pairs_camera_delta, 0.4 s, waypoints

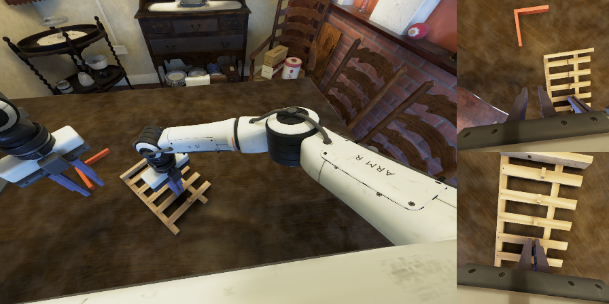R -175 132 604, -1 60 80, 64 -61 47, 7. L -369 91 464, 0 61 80, 63 -62 47, 28. Base. Head -7 53. Camera 593, 0 -61 -80

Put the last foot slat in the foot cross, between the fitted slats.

R: position x=+0 y=+4 z=+4 rotation rx=+0.1 ry=+0.0 rz=+0.0 grip=-7 | L: position x=+0 y=+0 z=+0
